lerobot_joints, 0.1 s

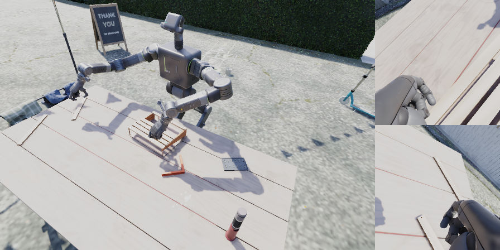R joints 58 46 -37 75 45 -76 28, 612 -402 141, -6 5 -100, 97 -25 -7, 28, tips 16 17 107, 16 76 107, 6 43 74, -10 40 66, -21 39 60. L joints 108 59 -120 101 95 -46 27, 481 261 124, -29 -14 -95, -93 28 25, 22, tips 17 -21 106, 17 -72 108, 6 -44 74, -10 -40 66, -21 -39 60. Torso joints 272. Base. Camera 1064 916 948, -61 -46 -65, -64 77 5
{"right_j1.pos": 57.8, "right_j2.pos": 45.7, "right_j3.pos": -36.5, "right_j4.pos": 75.0, "right_j5.pos": 45.3, "right_j6.pos": -76.4, "right_j7.pos": 27.9, "right_grip.pos": 29, "right_thumb_x.pos": 15.9, "right_thumb_y.pos": 17.1, "right_thumb_z.pos": 106.5, "right_index_x.pos": 16.4, "right_index_y.pos": 76.2, "right_index_z.pos": 107.1, "right_middle_x.pos": 6.2, "right_middle_y.pos": 43.3, "right_middle_z.pos": 73.7, "right_ring_x.pos": -10.0, "right_ring_y.pos": 40.5, "right_ring_z.pos": 65.7, "right_little_x.pos": -21.2, "right_little_y.pos": 38.9, "right_little_z.pos": 59.5, "left_j1.pos": 107.9, "left_j2.pos": 59.1, "left_j3.pos": -120.2, "left_j4.pos": 100.6, "left_j5.pos": 95.3, "left_j6.pos": -46.1, "left_j7.pos": 27.0, "left_grip.pos": 22, "left_thumb_x.pos": 16.8, "left_thumb_y.pos": -21.4, "left_thumb_z.pos": 106.3, "left_index_x.pos": 16.5, "left_index_y.pos": -72.3, "left_index_z.pos": 108.1, "left_middle_x.pos": 6.2, "left_middle_y.pos": -43.6, "left_middle_z.pos": 74.0, "left_ring_x.pos": -9.8, "left_ring_y.pos": -40.1, "left_ring_z.pos": 66.3, "left_little_x.pos": -20.9, "left_little_y.pos": -38.6, "left_little_z.pos": 59.9, "t1.pos": 272.4, "forward.pos": 0.0, "left.pos": 0.0, "turn_left.pos": 0.0}

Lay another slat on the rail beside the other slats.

{"right_j1.pos": 59.5, "right_j2.pos": 44.0, "right_j3.pos": -37.6, "right_j4.pos": 72.0, "right_j5.pos": 35.5, "right_j6.pos": -78.3, "right_j7.pos": 39.5, "right_grip.pos": 29, "right_thumb_x.pos": 15.8, "right_thumb_y.pos": 16.9, "right_thumb_z.pos": 106.4, "right_index_x.pos": 16.5, "right_index_y.pos": 76.3, "right_index_z.pos": 107.1, "right_middle_x.pos": 6.2, "right_middle_y.pos": 43.3, "right_middle_z.pos": 73.8, "right_ring_x.pos": -10.1, "right_ring_y.pos": 40.7, "right_ring_z.pos": 65.4, "right_little_x.pos": -21.2, "right_little_y.pos": 39.0, "right_little_z.pos": 59.3, "left_j1.pos": 107.9, "left_j2.pos": 59.1, "left_j3.pos": -120.2, "left_j4.pos": 100.6, "left_j5.pos": 95.3, "left_j6.pos": -46.1, "left_j7.pos": 27.0, "left_grip.pos": 22, "left_thumb_x.pos": 16.8, "left_thumb_y.pos": -21.9, "left_thumb_z.pos": 106.3, "left_index_x.pos": 16.4, "left_index_y.pos": -71.8, "left_index_z.pos": 108.0, "left_middle_x.pos": 6.2, "left_middle_y.pos": -43.6, "left_middle_z.pos": 74.1, "left_ring_x.pos": -9.8, "left_ring_y.pos": -40.2, "left_ring_z.pos": 66.4, "left_little_x.pos": -20.7, "left_little_y.pos": -38.6, "left_little_z.pos": 59.8, "t1.pos": 272.4, "forward.pos": 0.0, "left.pos": -0.1, "turn_left.pos": 0.0}
